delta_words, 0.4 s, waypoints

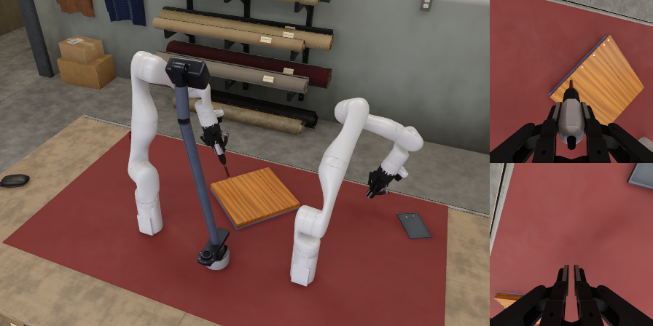R 569 1215 1410, -30 95 5, 30 15 -94, 8. L -100 1100 1570, 26 97 3, 92 -24 -31, 29. Camera 2074, 1 60 80, 100 -1 0

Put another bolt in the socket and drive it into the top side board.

R right 57 down 12 near 17 tipnear 5 cw 32 tipright 2 open 1 L up 1 tipaway 0 close 14
